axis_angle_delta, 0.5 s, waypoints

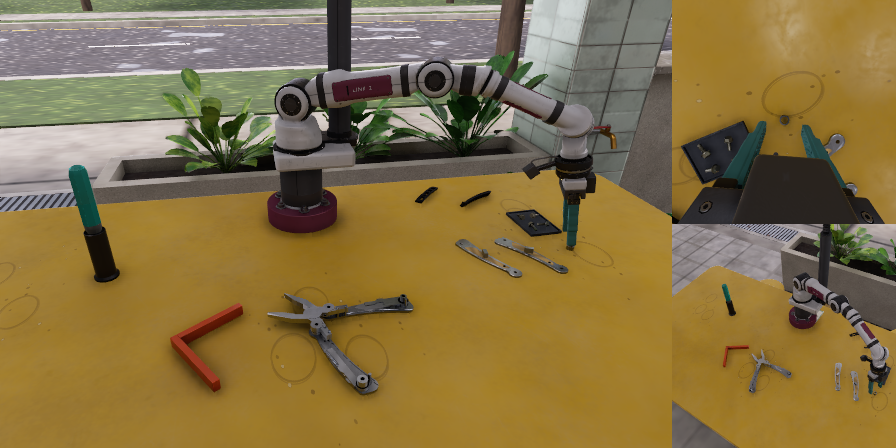R 253 551 39, 7 15 -99, 90 -43 -1, 50. Camera 1041 -95 548, -87 15 -48, 17 99 0

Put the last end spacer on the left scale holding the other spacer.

position: 0.0 0.2 0.0; rotation: 0.88 0.24 -0.42 0.4; gripper: 4.2
